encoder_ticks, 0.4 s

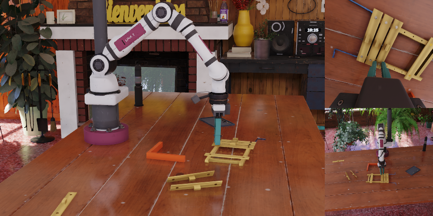R joints 6 46 96 -12 44 -28, 427 -45 28, -1 0 -100, 19 -98 0, 14. Camera 556 -1611 514, -20 95 -23, 98 20 -1
2114,2576,3144,1914,2547,1728,14

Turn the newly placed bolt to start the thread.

2113,2574,3147,1912,2543,1294,9
